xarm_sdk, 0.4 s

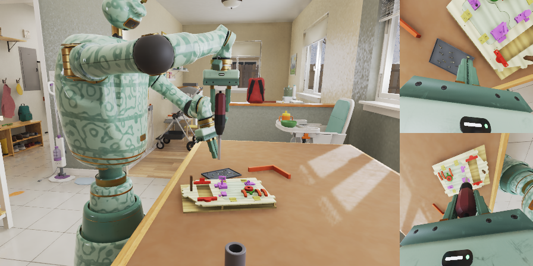R 474 -143 318, 0 1 -100, -98 -17 0, 34. L 446 23 109, 29 -6 -96, -60 -79 -13, 2. Base. Camera 536 -993 410, -15 97 -20, 99 15 0
right.set_servo_cartesian([473.6, -143.1, 317.6, 179.9, 0.6, -80.1])
right.set_gripper_position(265)
left.set_servo_cartesian([446.4, 22.9, 108.5, -172.1, -15.2, -39.5])
left.set_gripper_position(14)
base.move(0.0, 0.0, 0.0)

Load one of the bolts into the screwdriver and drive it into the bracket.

right.set_servo_cartesian([479.4, -62.6, 313.6, 180.0, 0.5, -80.0])
right.set_gripper_position(188)
left.set_servo_cartesian([445.0, -2.1, 113.5, -163.1, -46.7, -32.7])
left.set_gripper_position(0)
